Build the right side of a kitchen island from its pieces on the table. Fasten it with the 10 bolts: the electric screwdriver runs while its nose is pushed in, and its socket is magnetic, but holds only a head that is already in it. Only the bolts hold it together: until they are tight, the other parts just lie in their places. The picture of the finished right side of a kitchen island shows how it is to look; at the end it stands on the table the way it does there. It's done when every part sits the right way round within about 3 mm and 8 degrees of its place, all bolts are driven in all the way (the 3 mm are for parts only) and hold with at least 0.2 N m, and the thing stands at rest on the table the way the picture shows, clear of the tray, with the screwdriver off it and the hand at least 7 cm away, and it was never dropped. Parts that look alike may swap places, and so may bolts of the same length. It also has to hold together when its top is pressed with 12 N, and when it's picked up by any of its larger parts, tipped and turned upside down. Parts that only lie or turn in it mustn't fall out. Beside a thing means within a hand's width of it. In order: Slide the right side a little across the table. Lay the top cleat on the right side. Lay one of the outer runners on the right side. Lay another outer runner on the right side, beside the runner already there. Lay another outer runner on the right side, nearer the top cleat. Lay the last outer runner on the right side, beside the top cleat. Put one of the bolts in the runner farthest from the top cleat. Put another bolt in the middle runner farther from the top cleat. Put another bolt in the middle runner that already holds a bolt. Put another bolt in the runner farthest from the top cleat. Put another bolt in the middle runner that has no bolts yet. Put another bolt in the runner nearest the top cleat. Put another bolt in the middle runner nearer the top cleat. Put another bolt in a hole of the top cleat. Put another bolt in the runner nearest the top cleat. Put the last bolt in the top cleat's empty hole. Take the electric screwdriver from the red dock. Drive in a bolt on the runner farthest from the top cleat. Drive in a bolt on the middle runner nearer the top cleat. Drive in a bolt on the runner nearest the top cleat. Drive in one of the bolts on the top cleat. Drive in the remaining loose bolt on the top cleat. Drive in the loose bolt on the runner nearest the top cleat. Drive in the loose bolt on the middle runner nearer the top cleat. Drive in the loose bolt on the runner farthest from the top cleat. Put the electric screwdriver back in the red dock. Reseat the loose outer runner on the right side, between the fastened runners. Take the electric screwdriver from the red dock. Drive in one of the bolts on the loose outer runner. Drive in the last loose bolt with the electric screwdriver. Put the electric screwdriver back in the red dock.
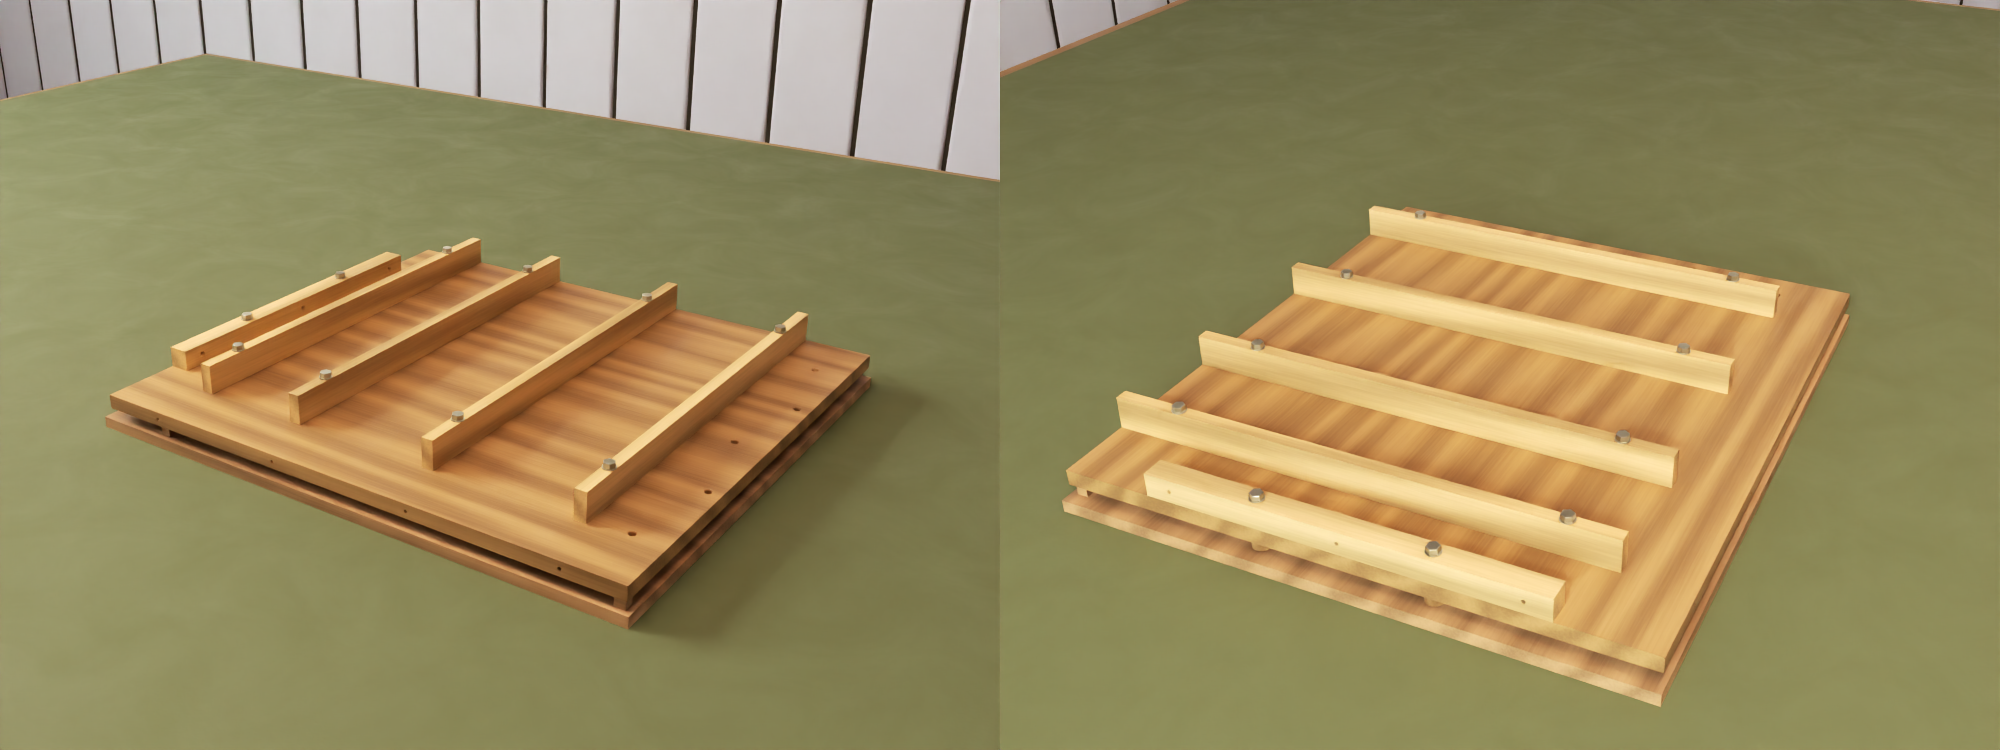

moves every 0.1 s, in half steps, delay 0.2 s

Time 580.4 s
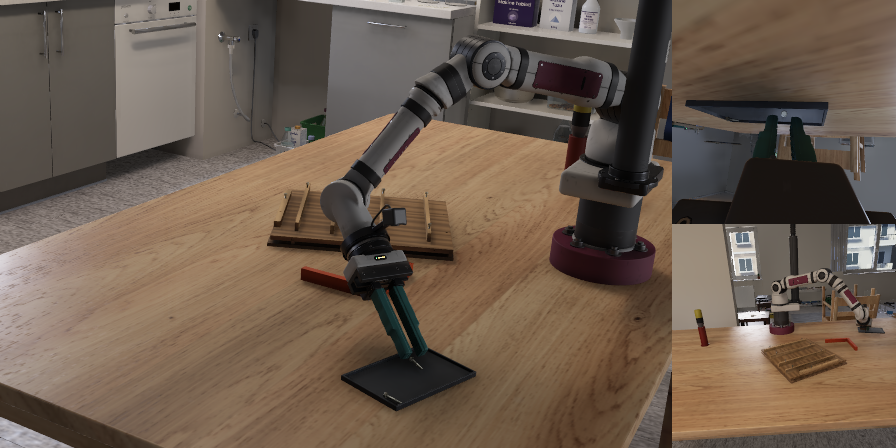C519 R533640521535558426589505546013

R500506500
hold
hold
hold
hold
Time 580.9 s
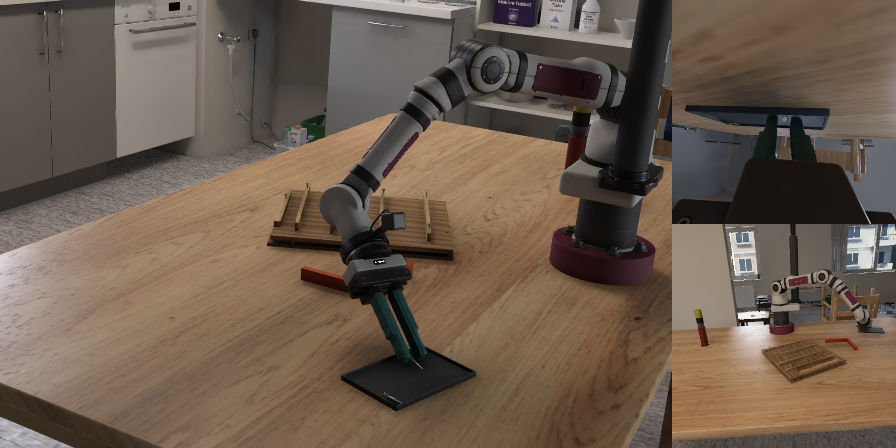C519 R533641521535557426589505545013

hold
R503502501500500500496
hold
R500502500
R500502500503500501505
R500502500503500501505
R500502500500500500505
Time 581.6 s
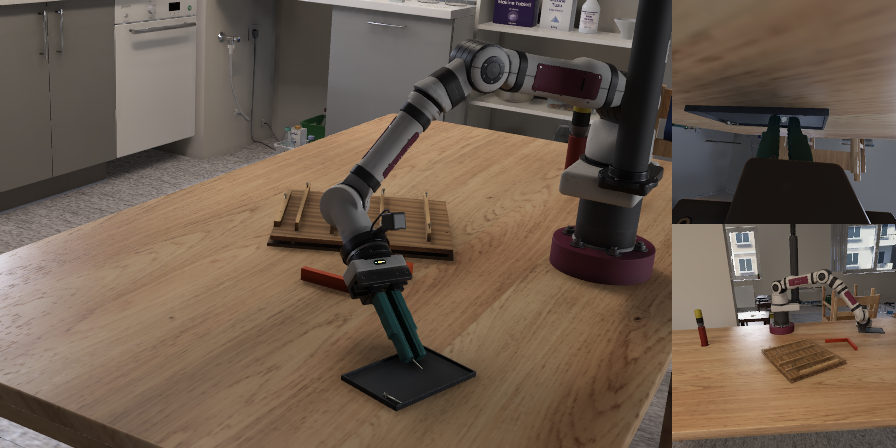C519 R533641521535558426589505545007

hold
hold
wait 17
R500502500501500502492
R500498500
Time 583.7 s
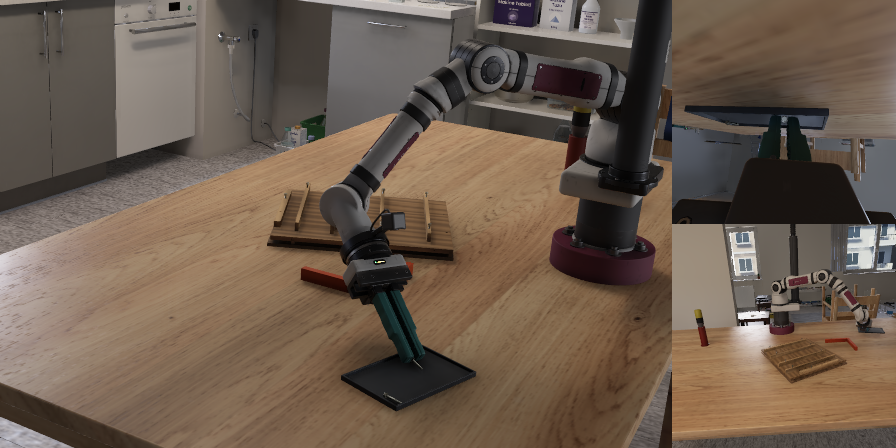C519 R533641521535557426589505545007

R500494500
R499486503
R495480508499498503500
R486480518499498510500
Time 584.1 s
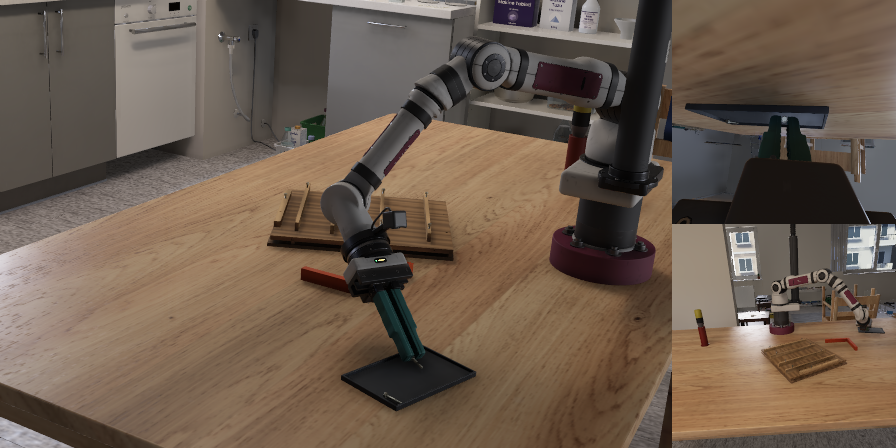C519 R533640521534558426589505545006

R475482532498496520500
R462486552498496532500
R453490572502494541500
R446492588503492547500
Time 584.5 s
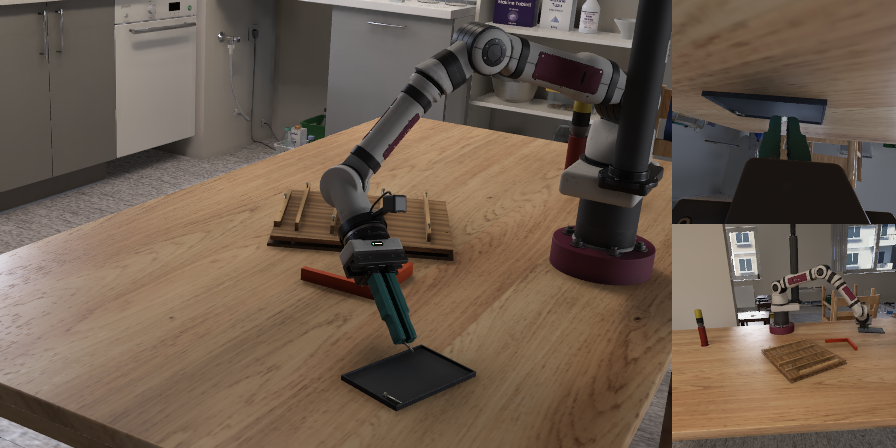C519 R528636527527561426586518547006

R444492596507488552500
R443492601509488553500
R445492605514488553500
R449492607517486551500
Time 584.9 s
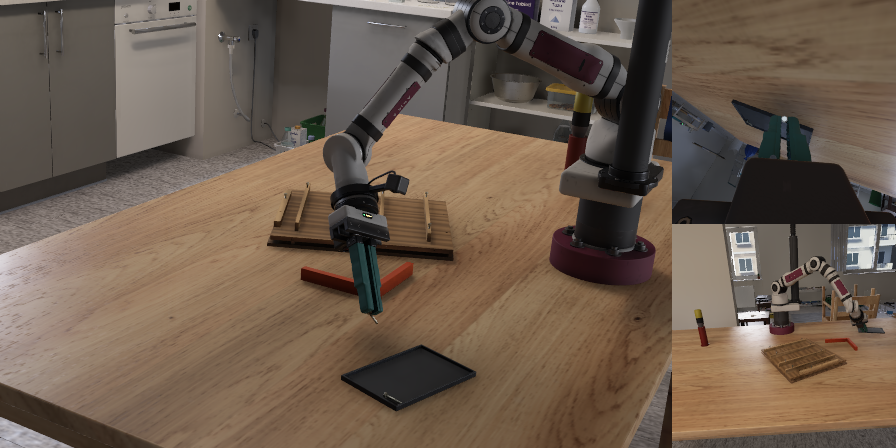C519 R515635547508570429571546553006

R451492608521484548500
R453490609524484546500
R455490610526484545500
R458490615529482543500
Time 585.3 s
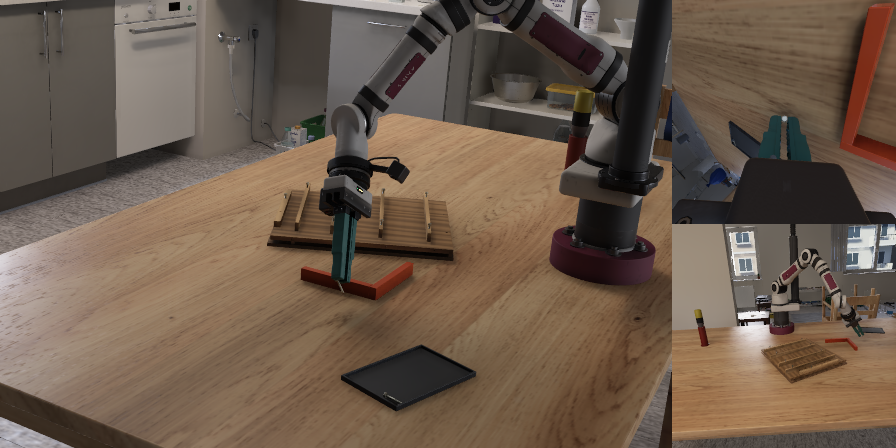C519 R503633569489577438546559566006

R462490618533482541500
R466492615535482537500
R468492616537482536500
R471490617539480532500
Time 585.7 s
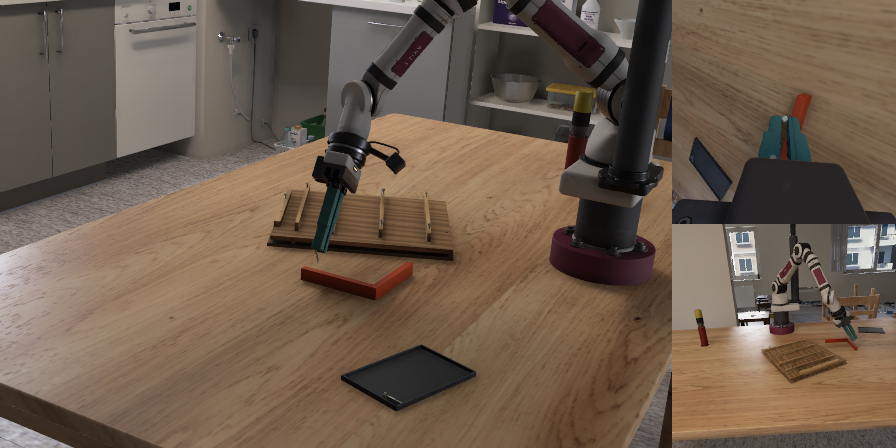C519 R494631594472583452520554582006

R476490616542480530500
R480490616543480527500
R483490614543480523500
R489492603541482517500
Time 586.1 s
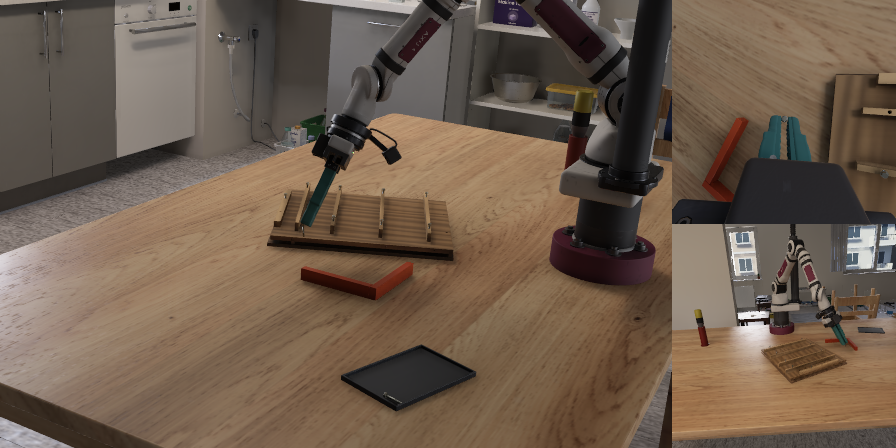C519 R488628618459586470496532595006

R492496590537486515500
R496502566528490511500
R499508543518494506500
R500510523511498503500
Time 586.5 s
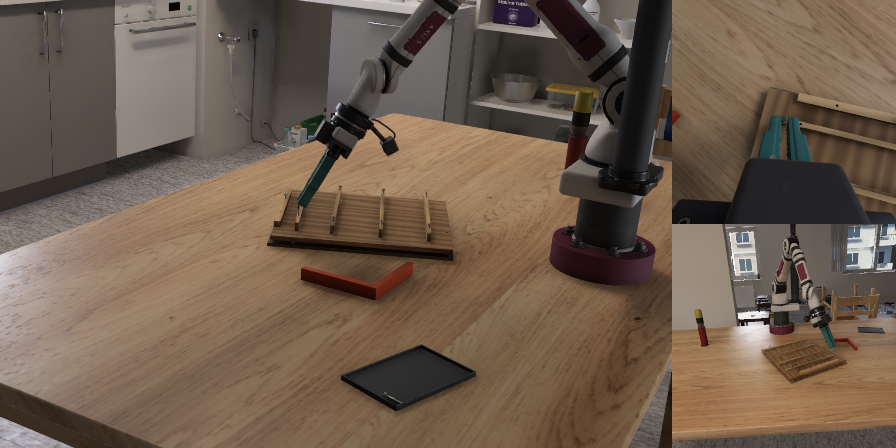C519 R486627637452587486483507598006

R499508510
hold
hold
hold
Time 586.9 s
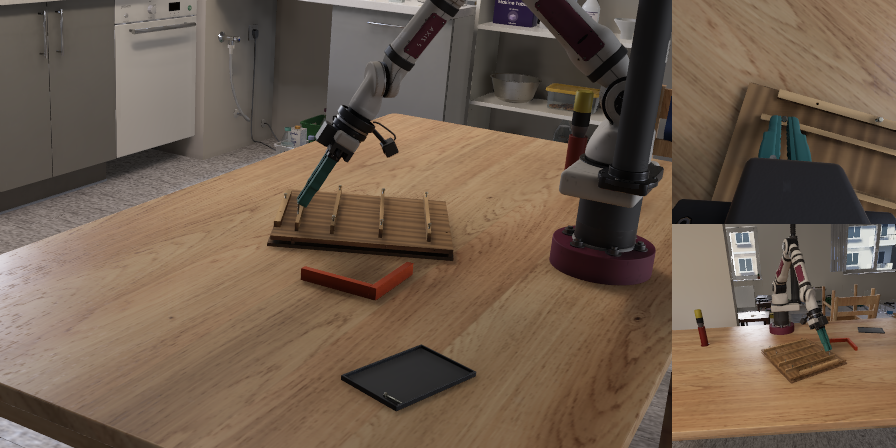C519 R486628640451587489482502598006

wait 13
R502502499
R503502498502500499500
hold
hold
hold
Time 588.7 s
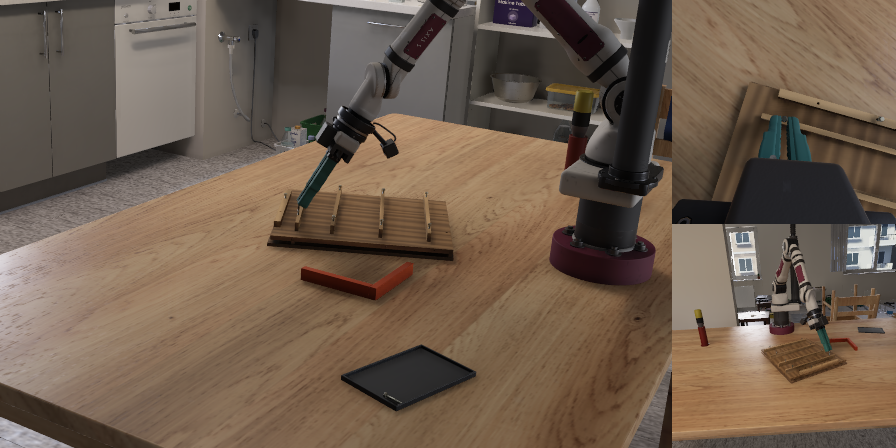C519 R486629640451587490482502598006

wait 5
R500506500
R500512500
hold
hold
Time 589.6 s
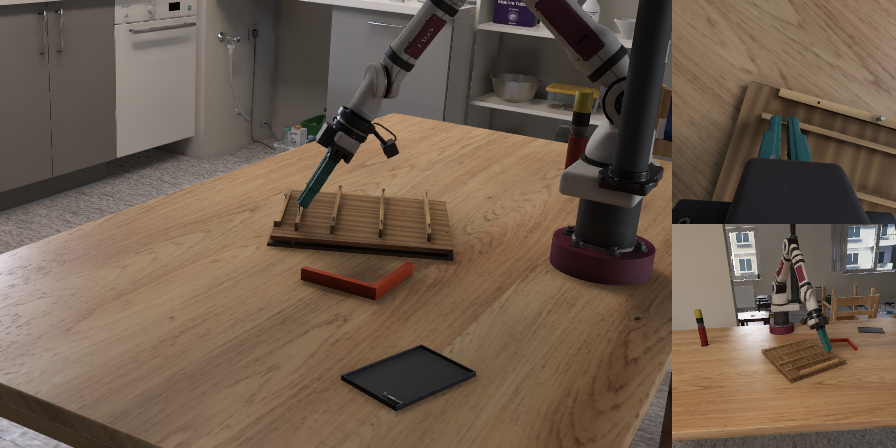C519 R486629640452587490482502598006

R500504500
hold
hold
hold
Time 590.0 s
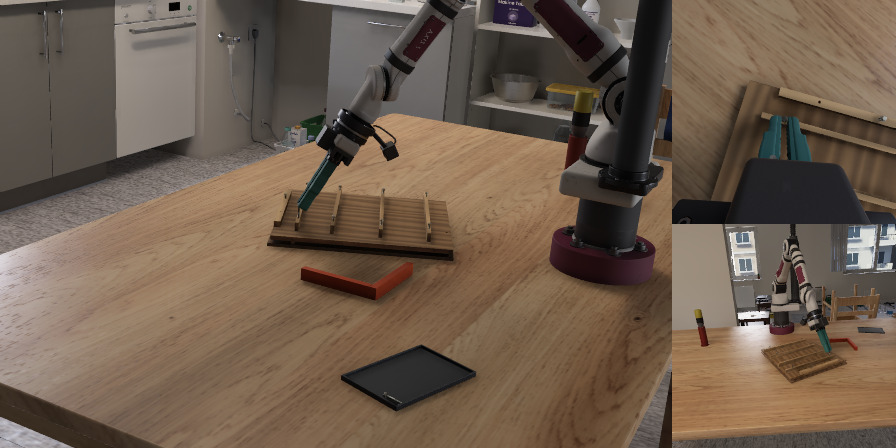C519 R486630640451587490482502598006

hold
R500500500
R500496500
R500496496
R500496493
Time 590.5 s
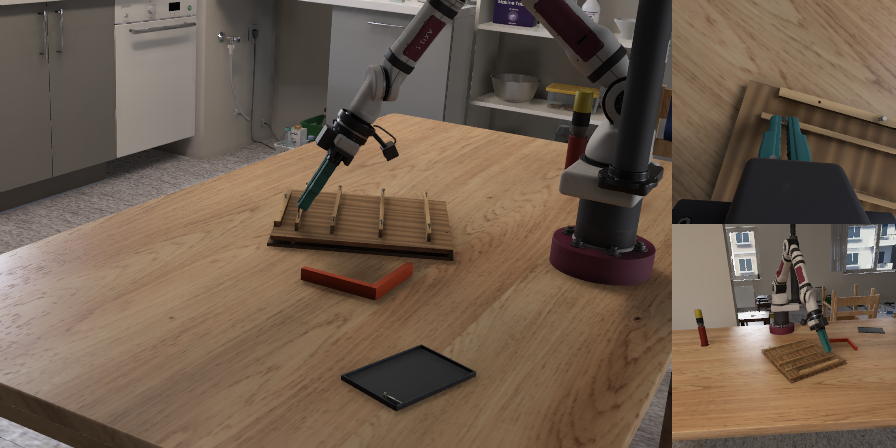C519 R486630640452587490482502598006

hold
hold
hold
hold
